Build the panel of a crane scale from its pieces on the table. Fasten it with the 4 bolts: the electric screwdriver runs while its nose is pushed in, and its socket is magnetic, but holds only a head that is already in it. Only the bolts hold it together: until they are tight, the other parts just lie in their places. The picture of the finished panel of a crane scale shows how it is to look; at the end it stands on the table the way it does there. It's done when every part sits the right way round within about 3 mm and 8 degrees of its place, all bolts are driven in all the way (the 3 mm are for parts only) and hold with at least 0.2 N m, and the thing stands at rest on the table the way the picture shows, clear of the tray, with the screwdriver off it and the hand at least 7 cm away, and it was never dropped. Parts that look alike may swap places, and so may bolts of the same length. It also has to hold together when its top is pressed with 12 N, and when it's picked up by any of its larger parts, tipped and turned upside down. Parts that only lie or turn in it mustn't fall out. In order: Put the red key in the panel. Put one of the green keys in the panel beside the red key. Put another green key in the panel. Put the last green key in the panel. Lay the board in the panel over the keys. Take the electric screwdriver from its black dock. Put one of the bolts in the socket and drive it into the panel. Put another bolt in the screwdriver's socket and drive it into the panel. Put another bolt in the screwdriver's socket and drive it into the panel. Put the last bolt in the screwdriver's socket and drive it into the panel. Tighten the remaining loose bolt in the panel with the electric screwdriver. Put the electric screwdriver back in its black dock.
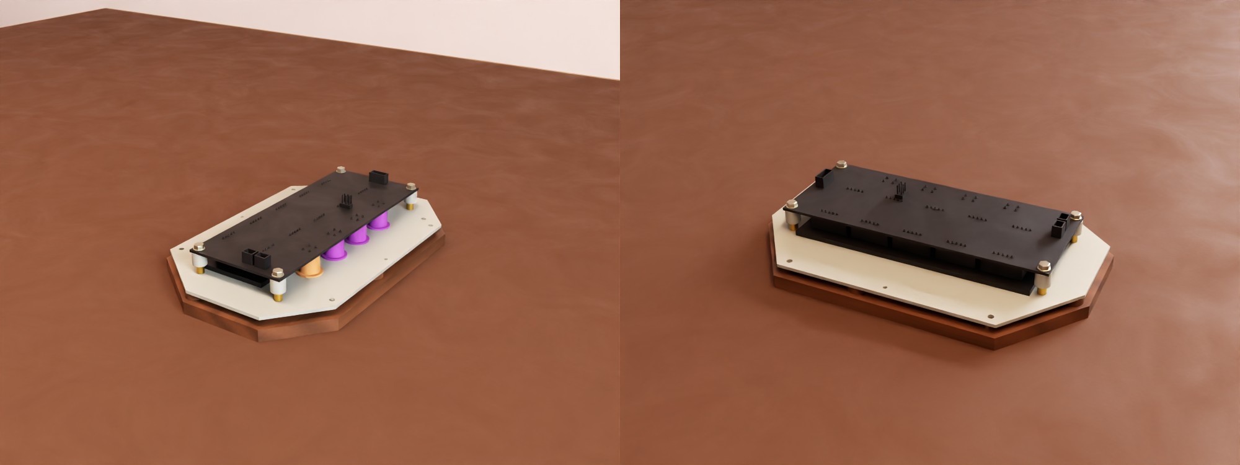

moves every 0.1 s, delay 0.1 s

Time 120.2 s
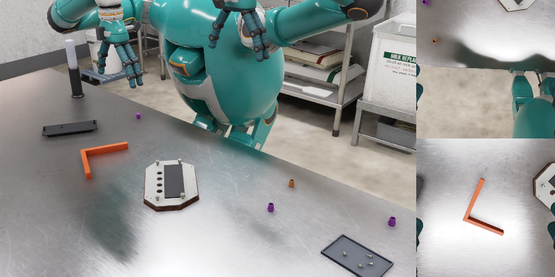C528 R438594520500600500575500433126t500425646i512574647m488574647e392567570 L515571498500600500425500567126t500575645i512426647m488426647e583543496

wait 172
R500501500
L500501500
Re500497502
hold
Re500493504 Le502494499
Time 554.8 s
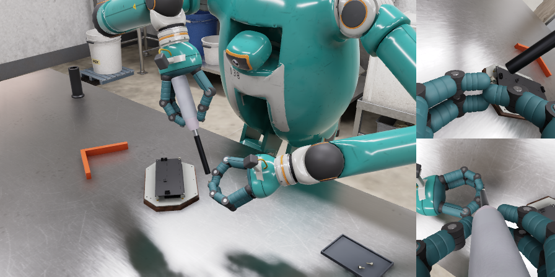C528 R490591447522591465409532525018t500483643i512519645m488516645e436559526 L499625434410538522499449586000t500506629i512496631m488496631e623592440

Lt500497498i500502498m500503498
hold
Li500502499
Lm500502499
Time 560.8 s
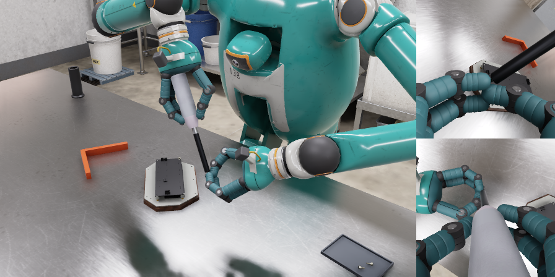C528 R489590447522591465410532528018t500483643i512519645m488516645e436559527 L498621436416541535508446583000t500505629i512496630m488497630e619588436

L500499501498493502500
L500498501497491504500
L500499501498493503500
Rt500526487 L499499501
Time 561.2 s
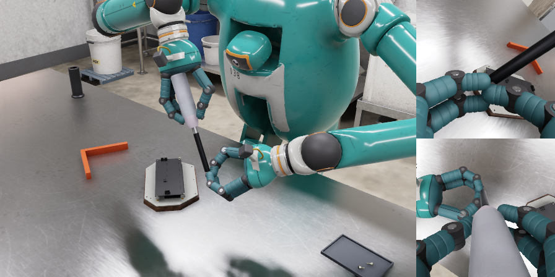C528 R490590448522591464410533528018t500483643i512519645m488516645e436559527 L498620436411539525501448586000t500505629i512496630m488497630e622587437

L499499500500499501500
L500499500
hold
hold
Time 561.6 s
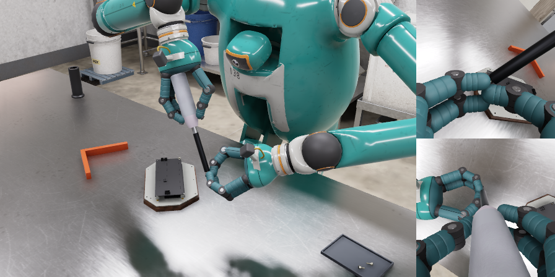C528 R489590448522591464410533528018t500483643i512519645m488516645e436559527 L498620436411538524501448586000t500505629i512496630m488497630e622587437

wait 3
L500500500t500499499i500501499m500501499
L500501499
L501504499i500501500m500501500
L502506498
L502507498
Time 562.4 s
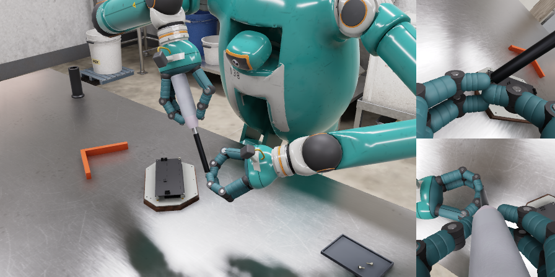C528 R490590448522591465410532528018t500483643i512519645m488516645e436559527 L498621436411538524501448586000t500505629i512496630m488496631e622588438

L502506498t500500501m500500499
L501505498t500500501
L501504498
Lm500501500
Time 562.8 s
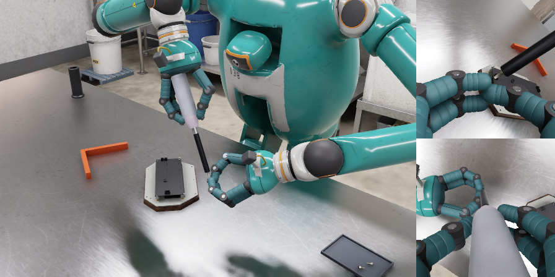C528 R490590447522591464410532528018t500483643i512519645m488516645e436559527 L498624435411538524501448586000t500505630i512496630m488496630e622590439

hold
hold
hold
Lt500500499
hold
hold
hold
Lt500499500
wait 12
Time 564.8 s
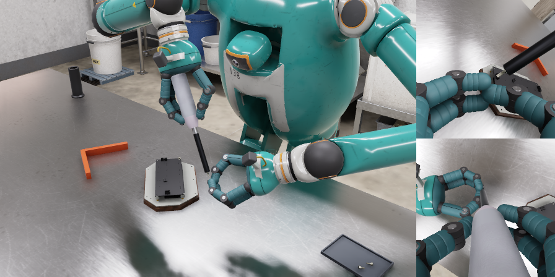C528 R490590447522591464410532528018t500483643i512519645m488516645e436559527 L499624435411538524501448586000t500505629i512496630m488496631e622590439

hold
hold
hold
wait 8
R499499501 L501500500501500499500t500498499i500501499m500502499
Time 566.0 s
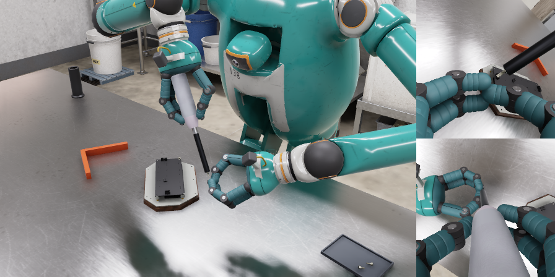C528 R490590447522591464410532528018t500483643i512519645m488516645e436559527 L499624435411538524501448586000t500505629i512496630m488496631e622590439

R494497502502497503500 L505500499504498497500t500494496i500504497m500505497
R487497505504492507500 L510499498509495494500t500490493i500508495m500509494e507481494
R480503507507486511500 L518499495516491489500t500489492i500508495m500509494
R476511509509482513500 L524499493521488486500t500494496i500505498m500506497
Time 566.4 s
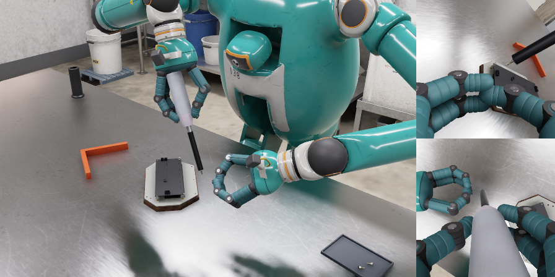C528 R484590450517594472404523519018t500483643i512519645m488516645e436556527 L503624434413543523490438578000t500502627i512500628m488498629e625582437

R473518509511480515500 L526501492523486485500t500498499i500501500m500502499
R471521509512478516500 L525502491524485484500t500499500i500499501
R472523509512478515500 L525503489523483484500t500502500i500497500m500499499
R476522509510481513500 L526503488522482484500t500504501i500495501m500497500
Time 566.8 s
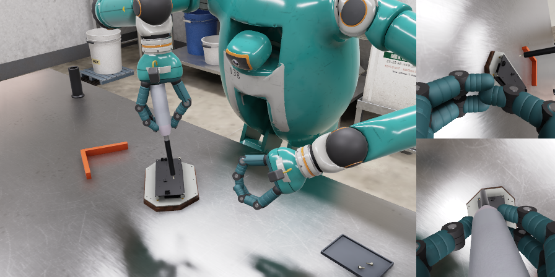C528 R471601455499600494401498486018t500483643i512519645m488516645e438554525 L516625429420557520454422542000t500503628i512498629m488496630e630568435

R486518506506488508500 L527503488522482484500t500510501i500489501m500491500
R494513503503494504500 L527503489522482485500t500507502i500493502m500495501
R498507501 L526504489521481485500t500508501i500492501m500493501
L526504489520479485500
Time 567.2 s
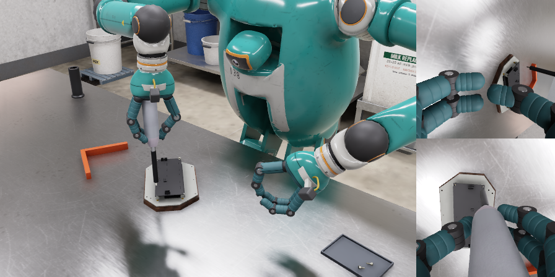C528 R468606456494600498403494477018t500483643i512519645m488516645e438555524 L526627424428567519433426507004t500511629i512490631m488490631e632557435

L526504489519478485500
L527504489518478485500
L526503489518478485500
L525503489517477485500
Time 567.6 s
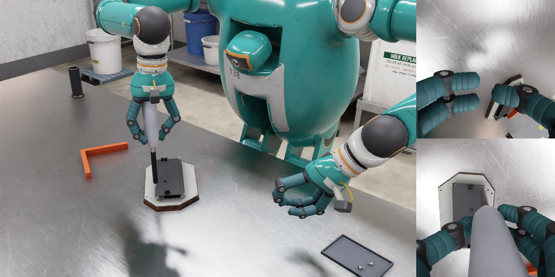C528 R468606456494600498403494477018t500483643i512519645m488516645e438555524 L539628419440578517424450459010t500514629i512487631m488487631e634548436

L525504489516475486500
L525504489515475486500
L525504489514474486500
L526505489513474486500
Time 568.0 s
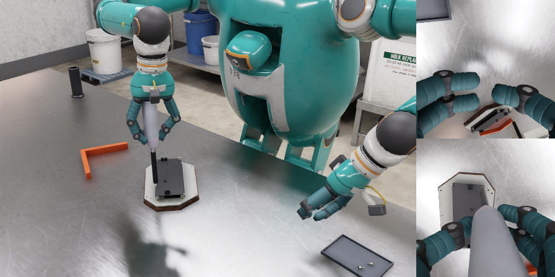C528 R468606456494600498403494477018t500483643i512519645m488516645e438555524 L550631414451586514439477424010t500514629i512487631m488487631e635543437

L526504488512473486500
L526503488511473486500
L526503489510472487500
L526504490509471487500
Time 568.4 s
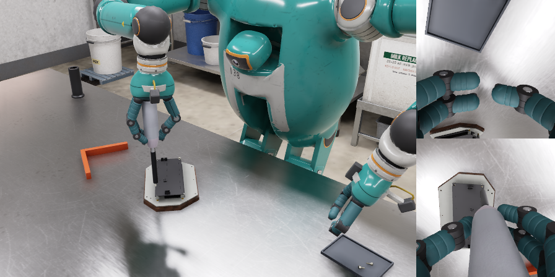C528 R468606456494600498403494477018t500483643i512519645m488516645e438555524 L560632410463592511467498406010t500514629i512487631m488487631e635540438

L526507490509471487500
L524513490508473488500
L520522491506478490500
L514528493504484493500
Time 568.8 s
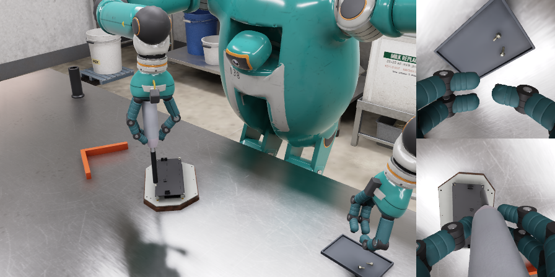C528 R468606456494600498403494477018t500483643i512519645m488516645e438555524 L570638405475596510506511401010t500514629i512487631m488487631e635541438

L506526496502491496500
L501519498
R500499500 L500510500
hold
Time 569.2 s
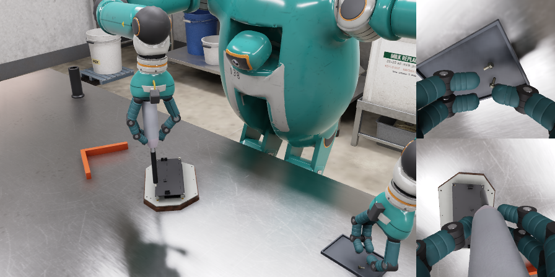C528 R468606456494600498403494478018t500483643i512519645m488516645e438555524 L572646404478597510515513402010t500514629i512487631m488487631e634547436

hold
hold
hold
hold
hold
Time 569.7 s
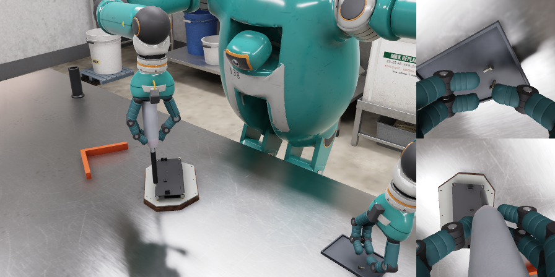C528 R468606456494600498403494477018t500483643i512519645m488516645e438555524 L572646404478597509515513402010t500514629i512487631m488487631e634546436

hold
hold
hold
hold
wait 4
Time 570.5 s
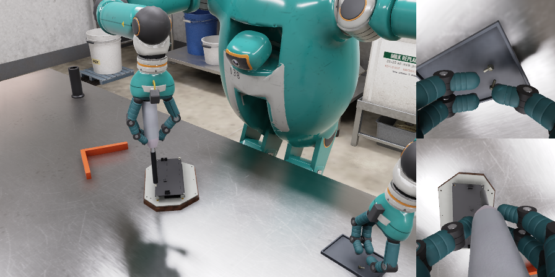C528 R468606456494600498403494477018t500483643i512519645m488516645e438555524 L572646404478597509515513402010t500514629i512487631m488487631e634546436

hold
hold
hold
hold
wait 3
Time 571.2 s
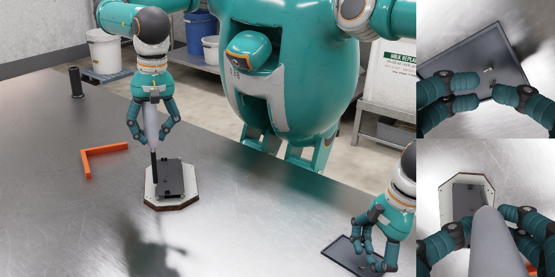C528 R468606456494600498403494477018t500483643i512519645m488516645e438555524 L572646404478597509515513402010t500514629i512487631m488487631e634546436

hold
hold
hold
hold
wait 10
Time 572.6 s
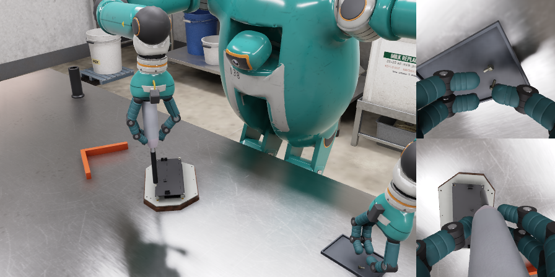C528 R468606456494600498403494477018t500483643i512519645m488516645e438555524 L572646404478597509515513402010t500514629i512487631m488487631e634546436

hold
hold
hold
hold
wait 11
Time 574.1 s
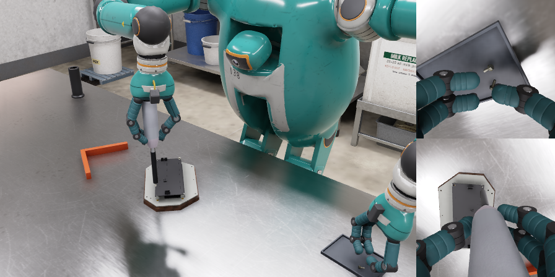C528 R468606456494600498403494477018t500483643i512519645m488516645e438555524 L572646404478597509515513402010t500514629i512487631m488487631e634546436

hold
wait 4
R501501499
R501505498
R501508498
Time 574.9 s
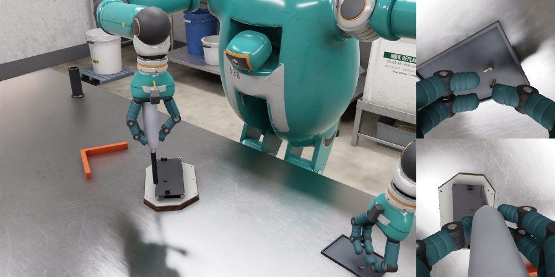C528 R468607455494600498403494477018t500483643i512519645m488516645e439555524 L572646404478597509515513402010t500514629i512487631m488487631e634546436

R501508498
R501507498
R500506499
R500503500
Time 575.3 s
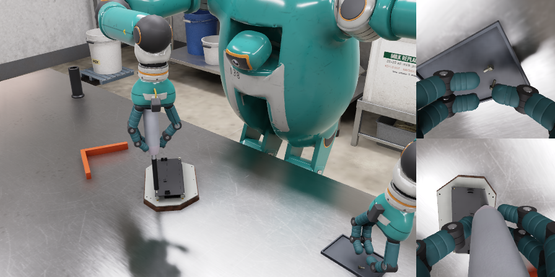C528 R468611455494600498403494477018t500483643i512519645m488516645e439557523 L572646404478597509515513402010t500514629i512487631m488487631e634546436

hold
hold
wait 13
R500500501
R499501501
